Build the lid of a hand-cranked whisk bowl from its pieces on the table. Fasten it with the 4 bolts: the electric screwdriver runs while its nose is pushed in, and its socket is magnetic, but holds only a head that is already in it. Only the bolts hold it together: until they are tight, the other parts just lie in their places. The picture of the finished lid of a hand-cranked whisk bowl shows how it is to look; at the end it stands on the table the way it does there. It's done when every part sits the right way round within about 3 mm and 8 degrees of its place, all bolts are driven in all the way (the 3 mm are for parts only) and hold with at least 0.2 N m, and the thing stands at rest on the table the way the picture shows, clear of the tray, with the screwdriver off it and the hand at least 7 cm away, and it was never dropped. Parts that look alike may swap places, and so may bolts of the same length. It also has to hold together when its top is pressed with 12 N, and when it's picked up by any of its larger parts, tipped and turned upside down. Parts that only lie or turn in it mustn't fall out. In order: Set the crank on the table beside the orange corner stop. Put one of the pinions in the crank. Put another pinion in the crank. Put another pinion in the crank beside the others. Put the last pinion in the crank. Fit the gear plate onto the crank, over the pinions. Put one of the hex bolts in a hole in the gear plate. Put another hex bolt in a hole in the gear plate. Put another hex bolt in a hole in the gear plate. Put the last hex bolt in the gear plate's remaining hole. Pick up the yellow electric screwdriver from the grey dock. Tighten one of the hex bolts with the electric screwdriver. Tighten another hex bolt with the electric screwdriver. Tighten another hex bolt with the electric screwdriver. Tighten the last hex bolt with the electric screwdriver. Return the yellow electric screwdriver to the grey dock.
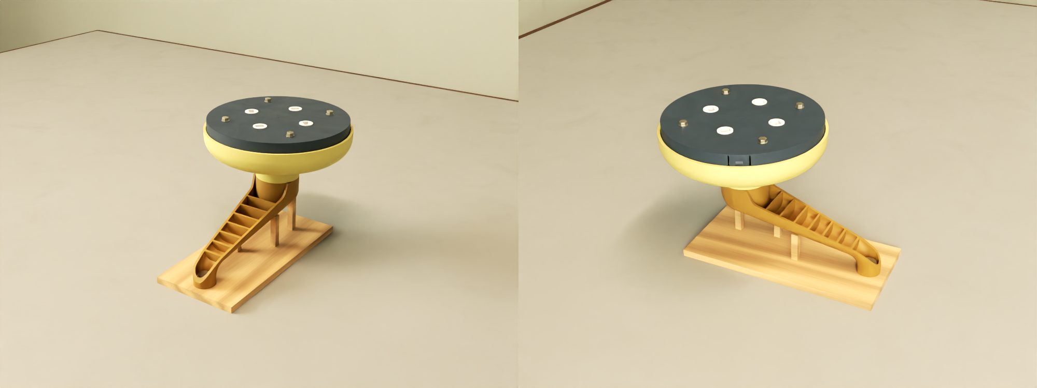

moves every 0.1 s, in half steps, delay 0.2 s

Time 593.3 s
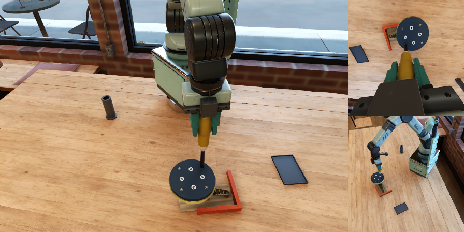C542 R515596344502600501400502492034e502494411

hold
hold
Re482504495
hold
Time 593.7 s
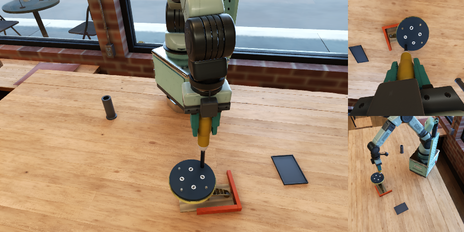C542 R515597344502600501400502492034e502494411

hold
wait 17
R500510500
R500500500499500498500
R502496499500500500500
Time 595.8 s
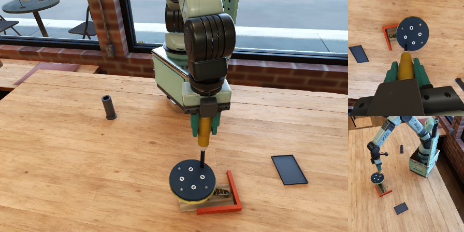C542 R515597344502600501400502493034e500495411

R508496499502500504500
R514500498502500510500
R523502498503500516500
R529502496505500520500
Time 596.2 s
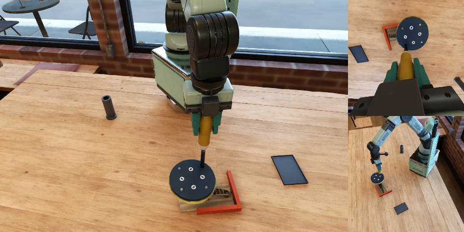C542 R516596343500600502400500493034e500495411

R532504494504500523500
R532504494505500522500
R532506494504500523500
R531506495504500523500
